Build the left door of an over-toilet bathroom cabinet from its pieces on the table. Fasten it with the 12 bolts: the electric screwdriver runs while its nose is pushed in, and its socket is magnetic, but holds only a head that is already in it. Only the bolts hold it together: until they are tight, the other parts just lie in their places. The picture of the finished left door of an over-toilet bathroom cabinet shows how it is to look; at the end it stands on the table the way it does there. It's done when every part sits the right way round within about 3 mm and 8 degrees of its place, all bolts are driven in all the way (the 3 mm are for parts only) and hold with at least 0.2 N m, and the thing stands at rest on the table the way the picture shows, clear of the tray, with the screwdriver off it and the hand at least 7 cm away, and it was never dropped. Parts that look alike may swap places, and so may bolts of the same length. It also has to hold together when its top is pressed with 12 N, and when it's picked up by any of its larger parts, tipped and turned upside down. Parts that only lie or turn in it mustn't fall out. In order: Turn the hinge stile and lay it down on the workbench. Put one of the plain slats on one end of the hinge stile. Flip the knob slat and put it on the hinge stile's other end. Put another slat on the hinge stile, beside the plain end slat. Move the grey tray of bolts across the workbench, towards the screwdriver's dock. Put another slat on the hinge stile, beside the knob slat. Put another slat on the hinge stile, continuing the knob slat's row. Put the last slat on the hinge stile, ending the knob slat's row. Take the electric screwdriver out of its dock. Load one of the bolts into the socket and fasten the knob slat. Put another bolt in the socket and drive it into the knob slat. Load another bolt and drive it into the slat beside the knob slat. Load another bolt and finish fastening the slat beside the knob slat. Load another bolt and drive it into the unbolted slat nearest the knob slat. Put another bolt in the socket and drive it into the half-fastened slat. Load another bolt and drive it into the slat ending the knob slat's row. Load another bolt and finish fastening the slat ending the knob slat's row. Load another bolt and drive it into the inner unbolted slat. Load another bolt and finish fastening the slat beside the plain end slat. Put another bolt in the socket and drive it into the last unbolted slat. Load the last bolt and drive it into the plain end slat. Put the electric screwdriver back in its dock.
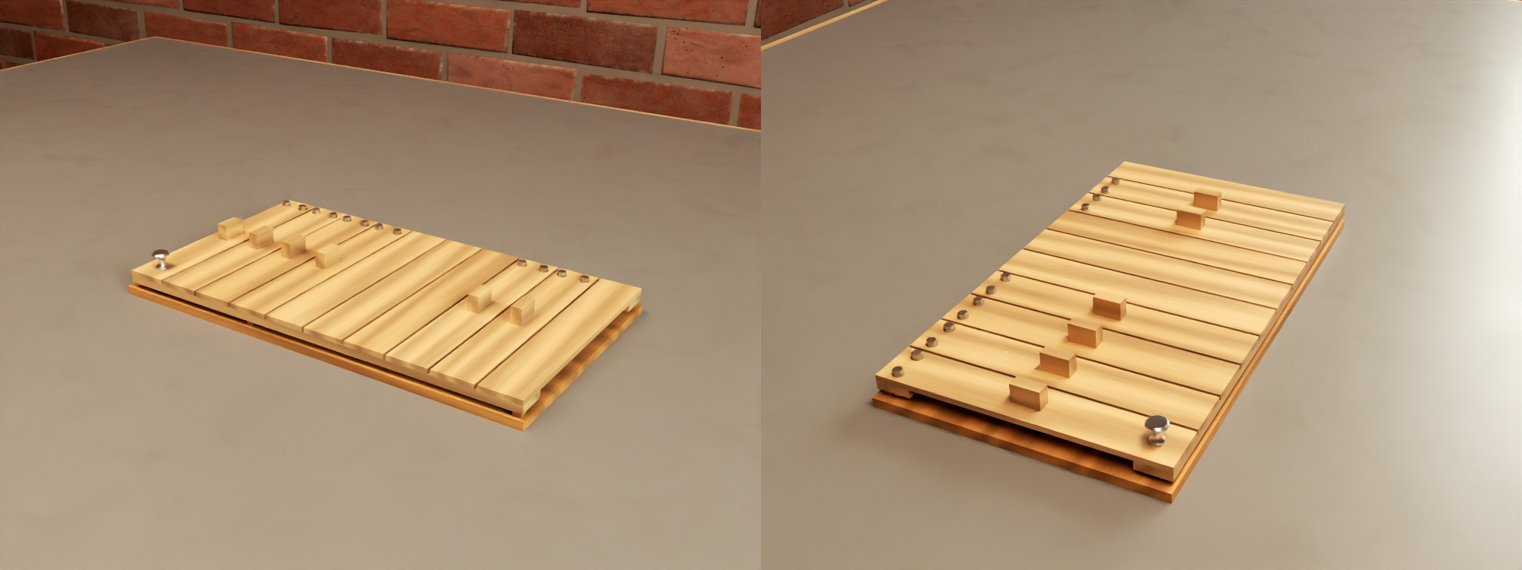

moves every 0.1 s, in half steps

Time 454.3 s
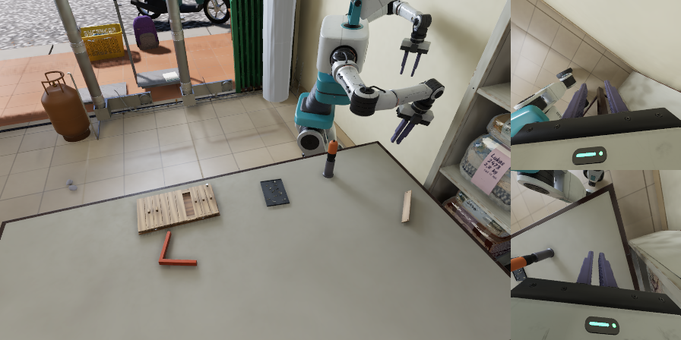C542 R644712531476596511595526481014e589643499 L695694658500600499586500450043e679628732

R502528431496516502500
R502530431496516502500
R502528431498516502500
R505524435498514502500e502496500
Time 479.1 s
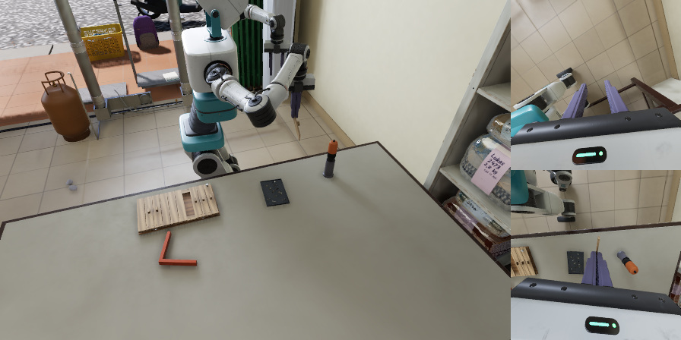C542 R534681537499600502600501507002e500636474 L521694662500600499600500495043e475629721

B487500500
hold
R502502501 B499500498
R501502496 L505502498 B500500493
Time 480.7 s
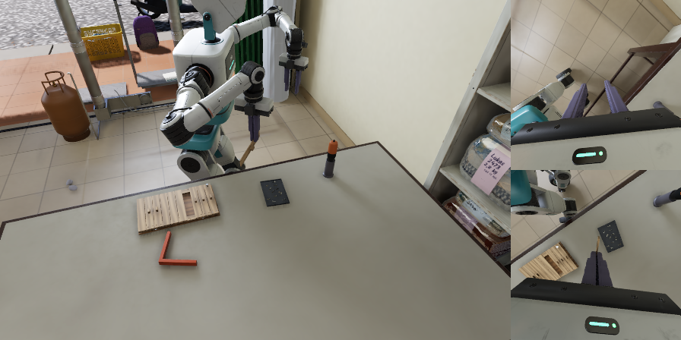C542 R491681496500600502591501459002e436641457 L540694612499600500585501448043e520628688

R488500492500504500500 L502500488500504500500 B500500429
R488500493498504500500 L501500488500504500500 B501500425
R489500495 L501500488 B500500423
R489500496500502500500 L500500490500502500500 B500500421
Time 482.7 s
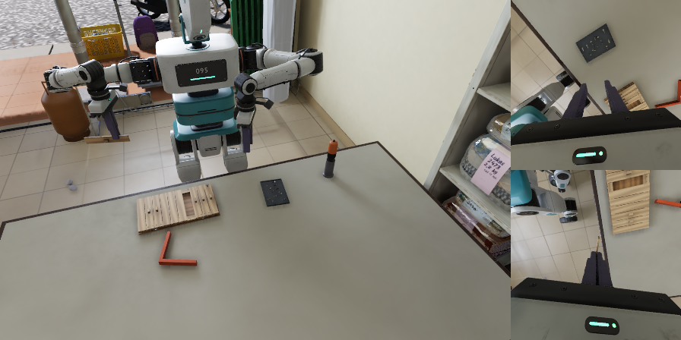C542 R362681504502600501496501400002e304641544 L488694503500600501484501401043e548628547

R512500492500496500500 L512500507499496502500 B500500446
R514500490499496502500 L513500506499496502500 B500500451
R513500489499496502500 L514500508500496500500 B500500456
R513500489500496500500 L515500508500496500500 B500500461
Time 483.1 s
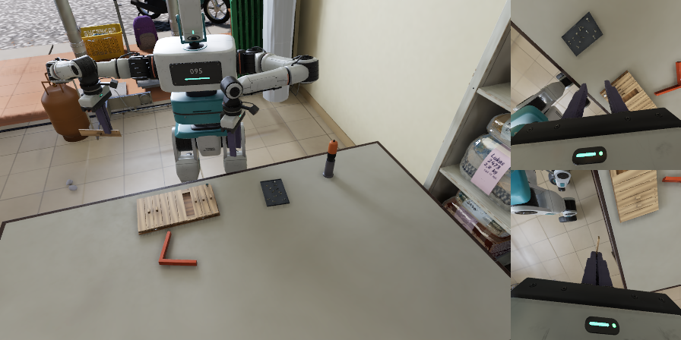C542 R351681513501600501483501401002e298640560 L476694497499600501471500404043e542628532

R513500488500496498500 L515500505500496500500 B500500466
R515500486500496500500 L517500507500496500500 B500500472
R514500486500494500500 L517500507500494500500 B500500478
R514498486500494500500 L519500507500494500500 B500500483
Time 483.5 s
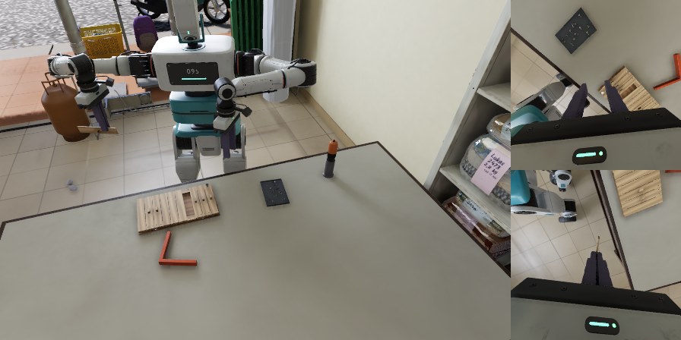C542 R347681518502600501478501402002e296638568 L470694494499600500466500406043e539629524

R514498484500496500500 L519500506500494500500 B500500489
R514500483498496500500 L517500508 B500500495
R516500486500494500500 L517500508500496500500
R513500489 L516500506500496500500
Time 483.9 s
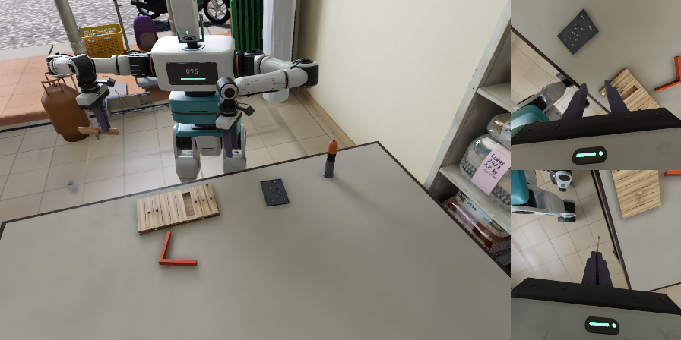C542 R349681516502600501480501402002e297637567 L473694496499600500468500405043e541629525

R507500493500498500500 L510500503500496500500
R503500494498498500500
hold
R500500500
hold
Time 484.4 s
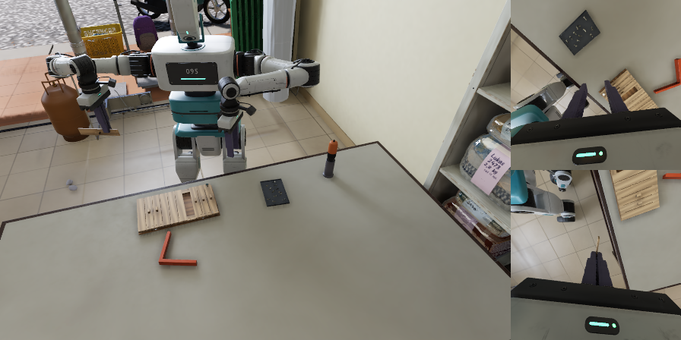C542 R349681515502600500481500402002e297637565 L473694496499600500470500405043e543629526

hold
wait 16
R506502499500496498500 L498500500500504500481
R515506495500488496500 L496502500498514502500
R531514491503476492500 L490504497495530506500
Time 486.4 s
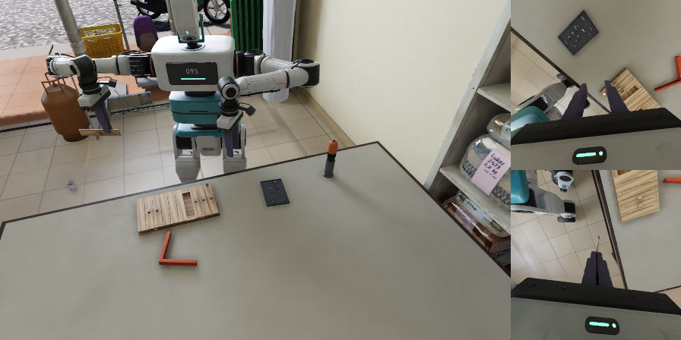C542 R350682515503600500484501401002e297637565 L473694496499600500467500406043e543630526

R552522487503460486500 L486506495495546508500
R568530483502446480500 L481510494493562509500
R576538480500436476500 L474512495489576511500
R583540478499432472500 L473512493485584511500
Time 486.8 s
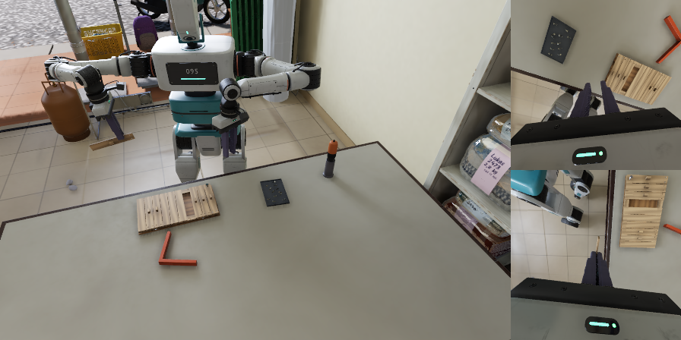C542 R365688511515599507524503403002e300637556 L469696495491600496428491432024e544633526

R585540474497432470500 L475510491481586510500
R585540472491432469500 L475510493479586510500e513514509
R587540477487434467500 L473512493477586508500
R587540479485434466500 L473514491475586508500
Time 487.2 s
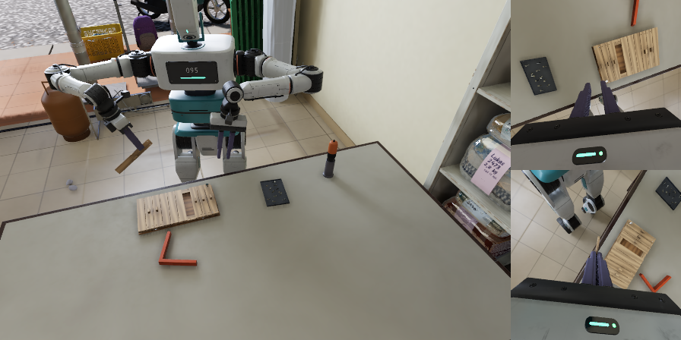C542 R383697506532593515569488428002e305641545 L463698493480597491403479492024e546637527

R587540477484436464500 L473514491471584505500
R587540473482438464500 L473512491469582505500
R587540473478438462500 L473512493467582505500
R589540473474440461500 L475512491464582502500e509514509
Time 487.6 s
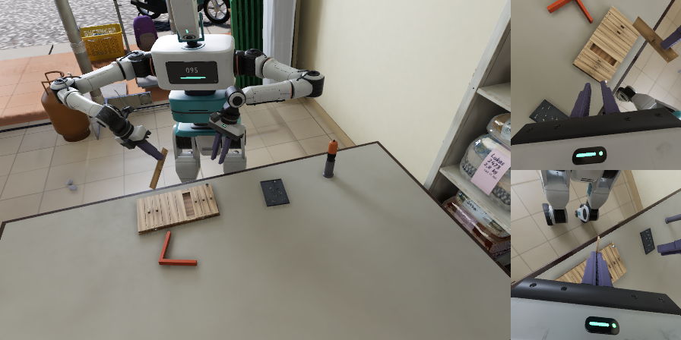C542 R402706501548585523587459472002e313650534 L456701491468594485419482556024e548642529

R589540473472444461500 L475514493462580500500
R583538474472448461500 L472514495460578500500
R573534477474456463500 L472514495458578500500
R556526482477466472500 L473512493456576498500
